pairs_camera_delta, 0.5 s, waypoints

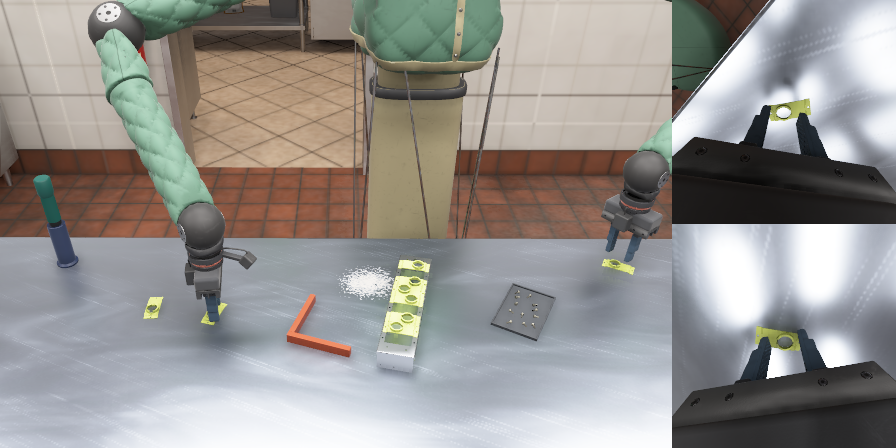R -254 176 1267, 1 83 56, 12 56 -82, 38. L 655 62 1397, 0 83 56, 58 45 -67, 37. Base. Camera 877, 0 -83 -56

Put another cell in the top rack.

R: position x=+0 y=+7 z=+4 rotation rx=-0.1 ry=+0.0 rz=-0.3 grip=-19 | L: position x=+0 y=+0 z=+0 rotation rx=+0.0 ry=-0.1 rz=+0.1 | base forward=+0 left=+0 turn_left=+0.0
